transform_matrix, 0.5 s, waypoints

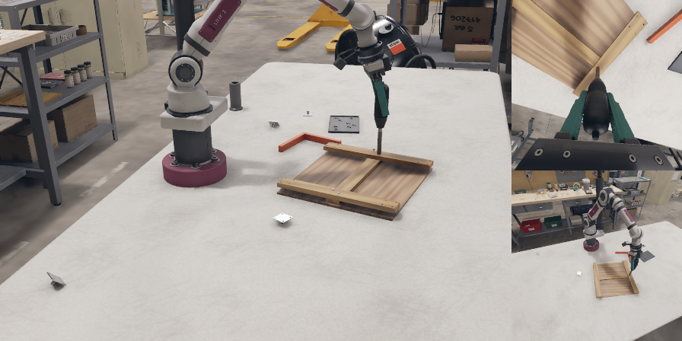R 467 179 919, 25 9 -96, -34 94 0, 36. Camera 624 -1317 1419, -30 86 -41, 95 31 -4
matrix: -0.906 -0.341 0.250 0.467 -0.327 0.940 0.095 0.179 -0.267 0.004 -0.964 0.919; gripper: 0.036

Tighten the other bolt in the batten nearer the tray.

matrix: -0.901 -0.340 0.269 0.464 -0.339 0.939 0.051 0.185 -0.270 -0.045 -0.962 0.922; gripper: 0.000
